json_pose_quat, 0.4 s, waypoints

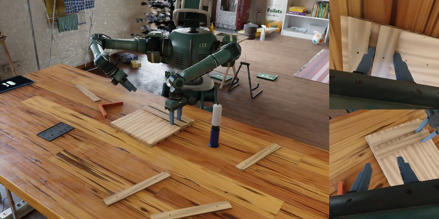R 382 -286 897, -12 68 -73, 76 53 37, 54. L 490 -50 792, 0 1 -100, 80 -60 0, 42. Base. Camera 1942 39 1592, -89 -9 -45, -11 99 2
{"right": {"position": [0.382, -0.286, 0.897], "rotation": [0.207, -0.374, -0.850, -0.308], "gripper": 0.054}, "left": {"position": [0.490, -0.050, 0.792], "rotation": [0.003, -0.895, -0.445, -0.002], "gripper": 0.042}, "base": [0.000, 0.000, 0.000]}

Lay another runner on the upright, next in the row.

{"right": {"rotation": [0.208, -0.373, -0.850, -0.307], "gripper": 0.053}, "left": {"position": [0.491, -0.049, 0.807], "rotation": [0.000, -0.895, -0.446, 0.005], "gripper": 0.056}}
